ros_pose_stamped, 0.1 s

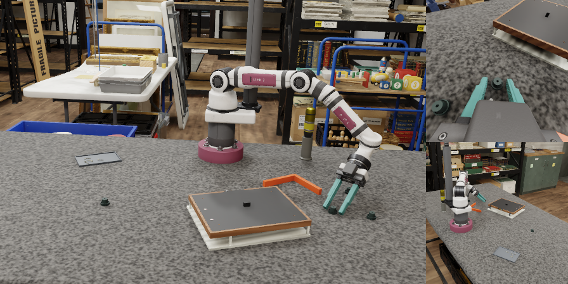R 412 342 15, 59 -49 -64, -64 -76 -1, 38. Camera 1596 27 608, -94 -3 -33, -5 100 4
pose: {position: {x: 0.4124, y: 0.3417, z: 0.0155}, orientation: {x: 0.851, y: -0.312, z: 0.398, w: 0.142}}
gripper: {position: 0.0384}

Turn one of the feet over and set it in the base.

pose: {position: {x: 0.4123, y: 0.3421, z: 0.0154}, orientation: {x: 0.851, y: -0.312, z: 0.398, w: 0.142}}
gripper: {position: 0.0334}
